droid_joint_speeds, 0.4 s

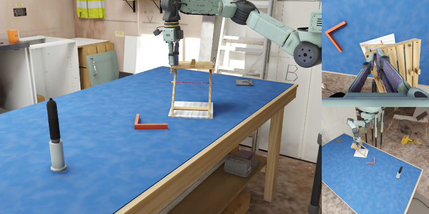R joints 11 116 -92 74 -64 96 52, 735 273 226, -3 -1 -100, 19 -98 1, 5. Torso joints 611. Base. Camera -122 1554 529, 56 -77 -32, -81 -58 -1

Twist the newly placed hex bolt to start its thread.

[0.00, 0.00, 0.01, -0.01, 0.01, 0.00, 0.00, 0.83, 0.000, 0.000, 0.000, 0.000]
